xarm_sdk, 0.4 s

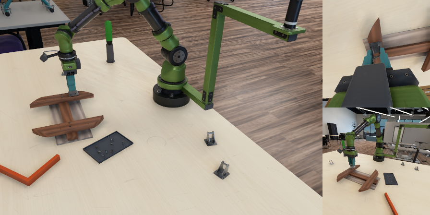R 405 -143 83, 1 -1 -100, 10 100 -1, 24. Camera 602 977 674, -42 -74 -54, -88 47 3
arm.set_servo_cartesian([405.0, -143.4, 82.6, -179.7, 0.4, 174.5])
arm.set_gripper_position(219)

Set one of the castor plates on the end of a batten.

arm.set_servo_cartesian([406.3, -142.1, 81.7, -179.7, 0.4, 174.5])
arm.set_gripper_position(1)
